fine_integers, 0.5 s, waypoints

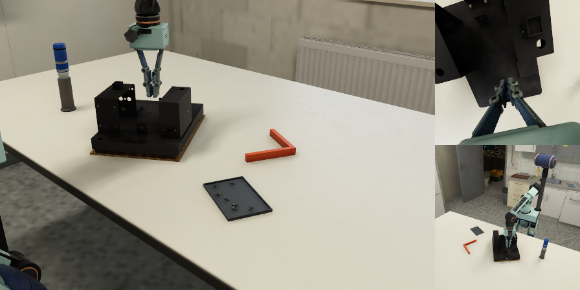R 580 40 106, 0 0 -100, -54 84 0, 5. Base. Camera -203 -953 514, 66 62 -42, 69 -73 0
58024,3952,10577,-8914,30086,-38,530,0,0,0

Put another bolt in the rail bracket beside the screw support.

61313,6117,10021,-8914,30088,-38,0,0,-19,0
